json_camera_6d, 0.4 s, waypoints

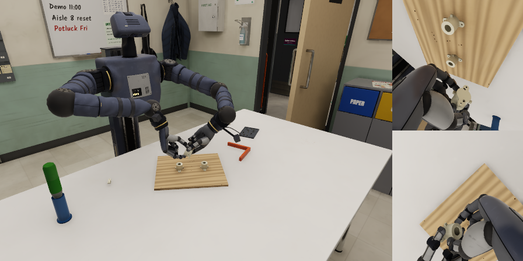R -46 87 989, 89 40 23, -42 91 4, 13, tips 15 27 124, 15 66 125, 7 45 63, -11 43 56, -22 42 51. L -32 89 991, -78 50 -38, 16 -43 -89, 24, tips 15 -20 124, 15 -75 125, 7 -44 66, -10 -42 59, -22 -40 53. Camera 624, 0 -91 -41
{"right": {"position": [-0.046, 0.087, 0.989], "rotation": [0.190, 0.133, -0.973, -0.421, 0.906, 0.042], "gripper": 0.013, "thumb": [0.015, 0.027, 0.124], "index": [0.015, 0.066, 0.125], "middle": [0.007, 0.045, 0.063], "ring": [-0.011, 0.043, 0.056], "little": [-0.022, 0.042, 0.051]}, "left": {"position": [-0.032, 0.089, 0.991], "rotation": [0.610, 0.753, -0.249, 0.163, -0.426, -0.890], "gripper": 0.024, "thumb": [0.015, -0.020, 0.124], "index": [0.015, -0.075, 0.125], "middle": [0.007, -0.044, 0.066], "ring": [-0.010, -0.042, 0.059], "little": [-0.022, -0.040, 0.053]}}

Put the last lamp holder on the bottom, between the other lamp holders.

{"right": {"position": [-0.046, 0.087, 0.989], "rotation": [0.190, 0.133, -0.973, -0.421, 0.906, 0.042], "gripper": 0.000, "thumb": [0.016, 0.039, 0.121], "index": [0.017, 0.056, 0.122], "middle": [0.007, 0.044, 0.063], "ring": [-0.011, 0.043, 0.055], "little": [-0.021, 0.042, 0.051]}, "left": {"position": [-0.030, 0.088, 0.992], "rotation": [0.610, 0.753, -0.249, 0.163, -0.426, -0.890], "gripper": 0.026, "thumb": [0.015, -0.019, 0.124], "index": [0.015, -0.076, 0.125], "middle": [0.007, -0.043, 0.074], "ring": [-0.010, -0.040, 0.065], "little": [-0.021, -0.039, 0.058]}}
